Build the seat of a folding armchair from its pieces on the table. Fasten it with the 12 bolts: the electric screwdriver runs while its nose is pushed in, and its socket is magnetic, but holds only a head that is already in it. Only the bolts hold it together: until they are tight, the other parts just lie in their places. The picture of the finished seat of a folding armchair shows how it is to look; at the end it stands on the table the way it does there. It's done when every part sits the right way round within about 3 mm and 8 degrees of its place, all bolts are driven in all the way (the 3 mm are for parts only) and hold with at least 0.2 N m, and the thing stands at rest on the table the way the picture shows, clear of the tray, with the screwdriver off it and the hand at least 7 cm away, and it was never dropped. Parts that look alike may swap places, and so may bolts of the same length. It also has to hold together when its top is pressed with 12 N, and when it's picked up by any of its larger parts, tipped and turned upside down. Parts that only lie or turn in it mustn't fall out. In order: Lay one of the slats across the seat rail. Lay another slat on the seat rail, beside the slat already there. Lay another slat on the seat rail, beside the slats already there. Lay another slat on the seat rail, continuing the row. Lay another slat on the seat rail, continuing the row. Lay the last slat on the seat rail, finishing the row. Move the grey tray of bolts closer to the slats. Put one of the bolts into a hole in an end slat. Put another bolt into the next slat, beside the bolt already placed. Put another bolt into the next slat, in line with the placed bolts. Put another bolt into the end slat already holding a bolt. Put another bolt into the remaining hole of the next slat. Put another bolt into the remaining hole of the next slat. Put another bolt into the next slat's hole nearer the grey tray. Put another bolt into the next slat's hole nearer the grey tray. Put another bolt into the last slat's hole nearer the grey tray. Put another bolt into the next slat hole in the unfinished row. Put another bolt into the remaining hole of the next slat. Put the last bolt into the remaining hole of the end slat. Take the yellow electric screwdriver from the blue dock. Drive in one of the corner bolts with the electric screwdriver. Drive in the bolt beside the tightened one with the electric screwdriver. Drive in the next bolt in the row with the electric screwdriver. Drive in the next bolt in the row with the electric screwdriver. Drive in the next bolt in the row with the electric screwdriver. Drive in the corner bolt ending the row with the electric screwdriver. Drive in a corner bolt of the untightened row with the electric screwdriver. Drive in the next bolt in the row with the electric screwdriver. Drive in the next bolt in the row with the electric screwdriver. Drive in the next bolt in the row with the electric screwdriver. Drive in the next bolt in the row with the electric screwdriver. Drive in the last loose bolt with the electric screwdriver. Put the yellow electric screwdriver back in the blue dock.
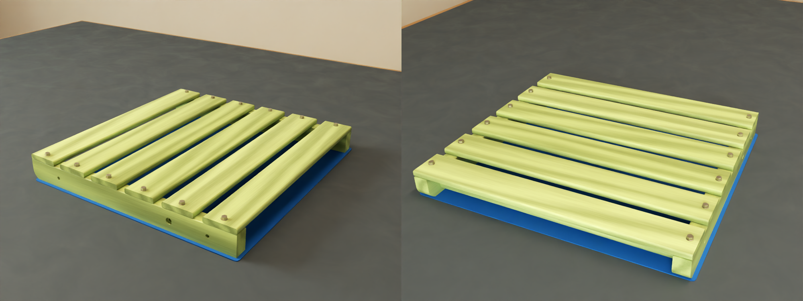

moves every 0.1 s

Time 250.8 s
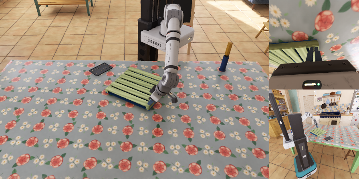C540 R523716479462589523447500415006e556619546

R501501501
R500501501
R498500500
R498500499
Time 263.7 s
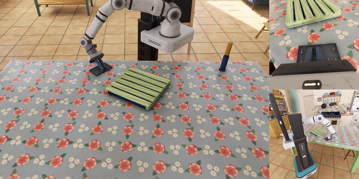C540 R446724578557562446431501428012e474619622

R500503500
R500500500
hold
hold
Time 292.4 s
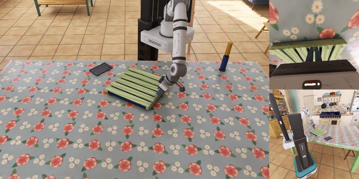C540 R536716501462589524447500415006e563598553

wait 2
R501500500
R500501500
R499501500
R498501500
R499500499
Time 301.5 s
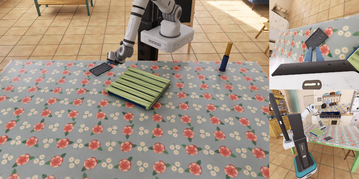C540 R455703566446567551584545529012e519586577

R461512533519483486500
R463515531518485487500
R467517527516487488500
R473519521513489490500
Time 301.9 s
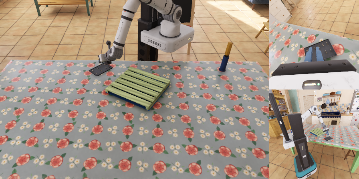C540 R440709579447563557581518555012e508594581

R480519516510491492500
R489517510507493494500
R494515506505495495500
R498511502503497497500
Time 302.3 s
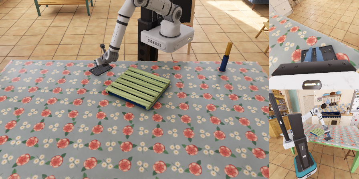C540 R434716584447562558576504565012e502600582

R499508500502499499500
R500506500
R499505500
R499504500500500499500
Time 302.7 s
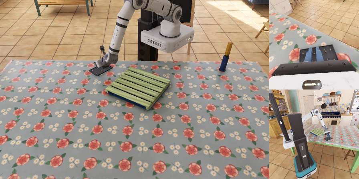C540 R434719584447561559575502566012e501603581

hold
R500502500
R500503500501500500500
R500503500
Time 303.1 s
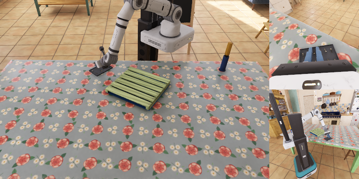C540 R434720584448561559575501566012e500604581

R501503500501500499500
R501501500
hold
hold
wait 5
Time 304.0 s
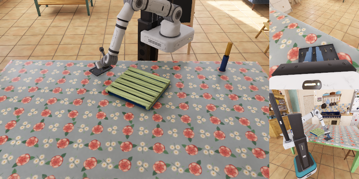C540 R434720584448561560575499566012e500605580

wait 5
R500501499500499500500
R500504498499498500500
R501505498499498500500
R500505499500498500500
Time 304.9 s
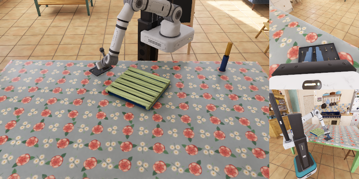C540 R434722583447562558574500567012e500605580

R500504500
R500504500
R500503500
R500502500
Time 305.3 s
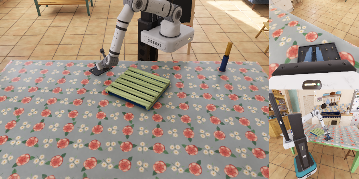C540 R434723583447561558573500568012e500607580

R500502500
R500503501
R500503501
R500503501
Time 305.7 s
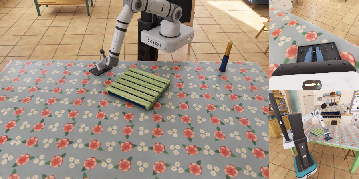C540 R434724583446561558573500568012e500607579

R500502500
R500500500
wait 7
R500500500500500500488
hold
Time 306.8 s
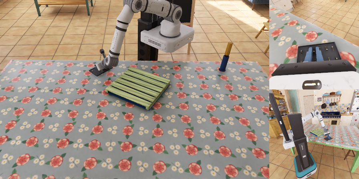C540 R434724583447561558573500568012e500607579

hold
hold
hold
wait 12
R500499500
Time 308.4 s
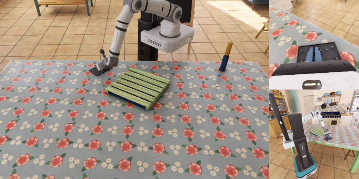C540 R434724583447561558573500568006e500607579

R500494500
R500488499
R502480496498502498500
R504476490497504495500
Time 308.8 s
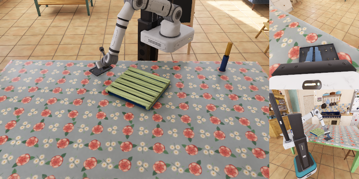C540 R434719582448563558575500567006e501604580

R507474477495505490500
R512477465493504485500
R515481456489503481500
R517485454486503478500
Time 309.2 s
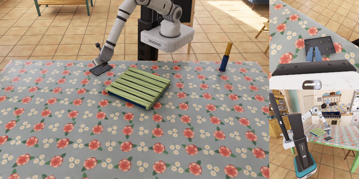C540 R439711571464576554577491563006e505597581

R517490454483502476500
R516493455481500476500
R515495457479498477500
R514495459478496478500
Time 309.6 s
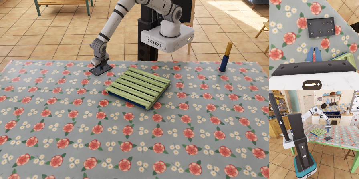C540 R446707551495595530572482568006e505596582

R513497461477495479500
R513498461476495480500
R514499460475494481500
R515500459475493484500
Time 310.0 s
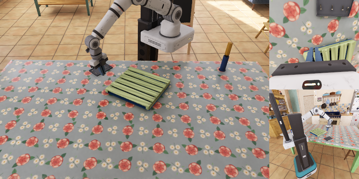C540 R452706535521598500561487578006e501598585

R516503462478494487500
R514506467481495489500
R511507475485496492500
R507508482490497495500
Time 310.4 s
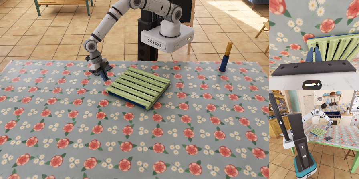C540 R458708522535591479554499584006e498603584

R505508490495499497500
R503509494
R501507498
R501505499500499500500
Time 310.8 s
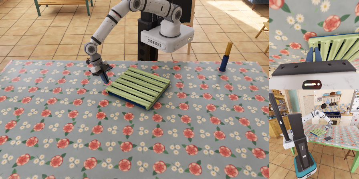C540 R459711520537590477553500585006e497607583

R501504500
R500503500
R500502501
R500501501
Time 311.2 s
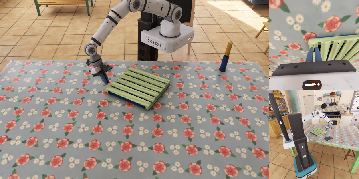C540 R459712520537590477553500585006e497608582

R500501501
hold
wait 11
R500502498
R500504497
